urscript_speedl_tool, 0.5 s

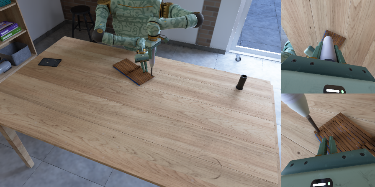R 38 918 1227, 20 64 -75, -97 0 -25, 10. L 80 766 1185, 0 100 0, -61 0 -79, 36. Base. Camera 948, 0 68 73, 100 -1 0

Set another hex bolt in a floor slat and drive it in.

speedl(in_tool([0.000, 0.000, 0.000, 0.00, 0.00, 0.00]), a=5) # right
rq_move(232) # right
speedl(in_tool([0.000, 0.000, -0.010, 0.00, 0.00, 0.00]), a=5) # left
rq_move(195) # left
set_base([0.000, 0.000, 0.000])
